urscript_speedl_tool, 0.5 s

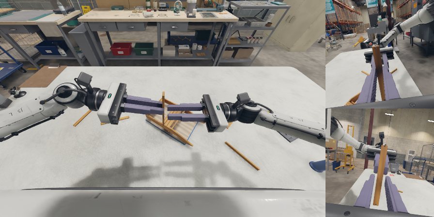R 28 301 219, -100 0 0, 0 0 100, 27. L -9 277 219, 98 21 0, 0 0 -100, 16. Base. Head 0 52. Camera 586, 0 79 62, 100 0 0

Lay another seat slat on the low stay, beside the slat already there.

speedl(in_tool([0.003, 0.000, 0.010, 0.00, 0.00, 0.00]), a=5) # right
rq_move(202) # right
speedl(in_tool([0.000, 0.000, 0.000, 0.00, 0.00, 0.00]), a=5) # left
rq_move(232) # left
set_base([0.000, 0.000, 0.000])
set_head([0.00, 0.00])
